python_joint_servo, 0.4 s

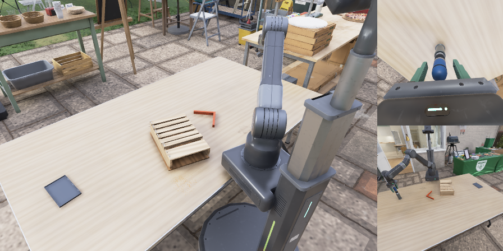R joints 38 61 47 0 73 -112, 556 -469 928, 0 1 -100, 96 -28 -1, 64. Torso joints 473. Base. Camera -498 633 1645, 71 -36 -61, -46 -89 0
arm.servo_j([0.661, 1.057, 0.817, 0.001, 1.276, -1.952])
arm.gripper.move(0.064)
torso.move(0.473)
base.move(0.000, 0.000, 0.000)

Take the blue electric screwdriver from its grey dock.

arm.servo_j([0.662, 1.076, 0.836, -0.002, 1.234, -1.951])
